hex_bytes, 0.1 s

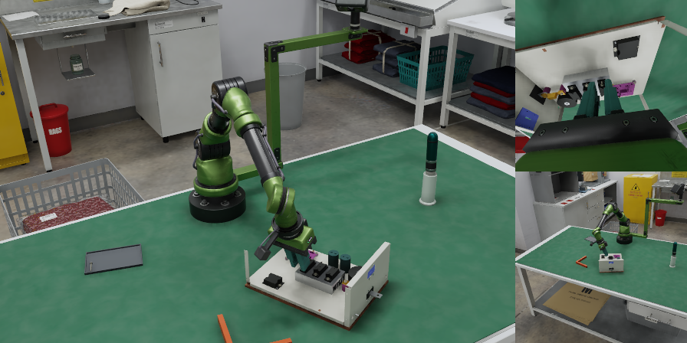R 65 822 1122, 20 94 28, -81 -1 58, 16. Camera 905, -2 46 89, 100 4 0

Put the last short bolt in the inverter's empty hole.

7F08017D4800800800ADB
